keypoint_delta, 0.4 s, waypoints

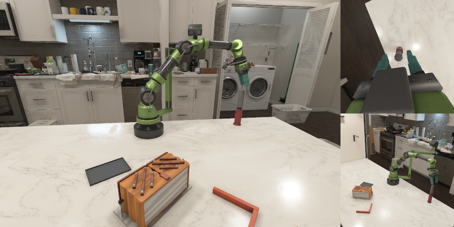R 445 153 987, 34 94 -2, -6 0 -100, 52. Camera 417, 0 33 94, 100 0 0

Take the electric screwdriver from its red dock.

R500523502501500496499499497
